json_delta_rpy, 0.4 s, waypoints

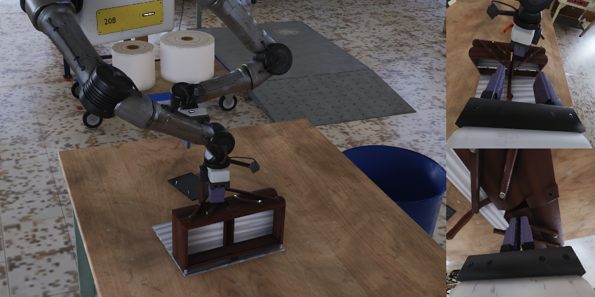R 468 37 182, 0 0 -100, 91 -41 0, 6. L 309 84 274, 90 -26 -36, -27 -96 0, 54. Base. Camera 1778 -906 1174, -71 52 -46, 58 81 2

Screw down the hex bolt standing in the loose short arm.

{"right": {"position": {"x": -0.7, "y": -0.3, "z": 0.0}, "rotation": {"roll": 0.0, "pitch": 0.2, "yaw": -0.1}, "grip": 0.00}, "left": {"position": {"x": -0.4, "y": 0.0, "z": -0.2}}, "base": {"forward": 0.1, "left": 0.2, "turn_left": 0.0}}
